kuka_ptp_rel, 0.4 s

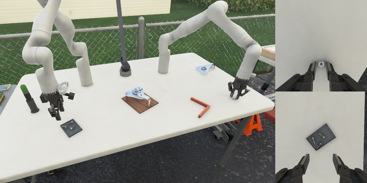R joints -16 33 2 98 -1 48 98, 506 -468 121, 0 0 -100, 98 -17 0, 61. L joints -25 54 9 73 -10 53 108, 574 622 33, 0 0 -100, 95 31 0, 27. Camera 1204 -267 679, -78 24 -58, 30 95 0

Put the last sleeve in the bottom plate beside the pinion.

L: PTP_REL {A1 -0.04, A2 0.21, A3 -0.07, A4 0.18, A5 -0.01, A6 -0.40, A7 0.03}
